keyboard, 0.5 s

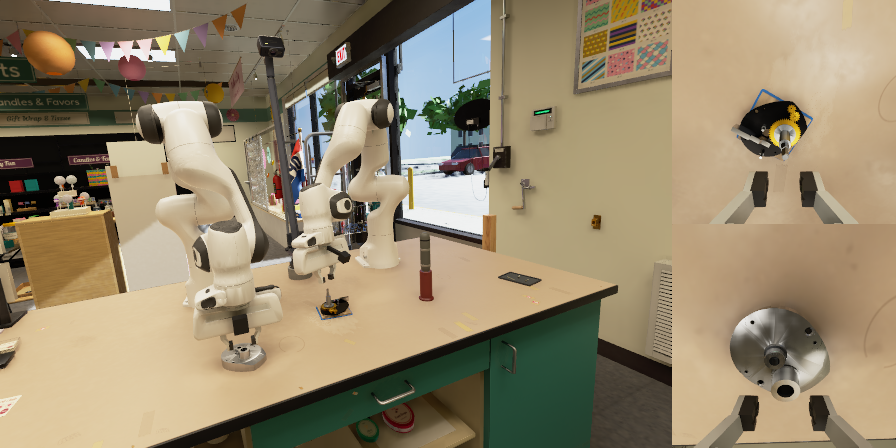R -252 405 738, 0 100 1, 94 0 35, 42. L -55 351 993, 9 99 -9, -71 0 -70, 26. Camera 1227, -1 18 98, 100 7 0

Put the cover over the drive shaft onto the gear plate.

R> d1 f19
